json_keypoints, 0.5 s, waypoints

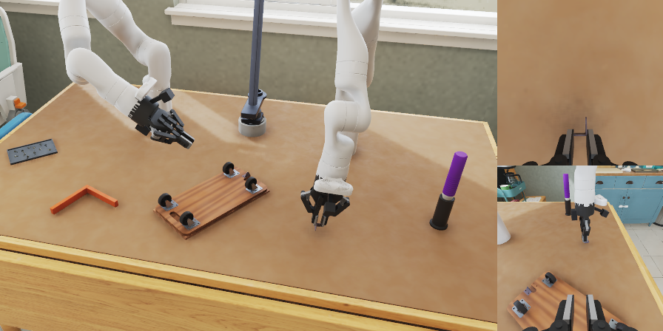R 463 -85 230, 0 82 -57, 100 0 0, 13. L 483 290 48, 2 -11 -99, 13 -99 11, 13. Camera 1430 303 868, -80 -18 -57, -22 98 0
{"right": {"points": [463.7, -183.0, 298.9, 446.8, -84.5, 230.4, 479.9, -84.5, 230.3]}, "left": {"points": [480.4, 302.3, 167.7, 484.7, 273.2, 50.2, 480.4, 306.1, 46.6]}}

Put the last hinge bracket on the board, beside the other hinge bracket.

{"right": {"points": [463.6, -183.0, 298.7, 446.8, -84.5, 230.2, 479.9, -84.5, 230.1]}, "left": {"points": [478.3, 279.6, 203.1, 478.6, 234.6, 90.9, 482.7, 261.9, 83.6]}}
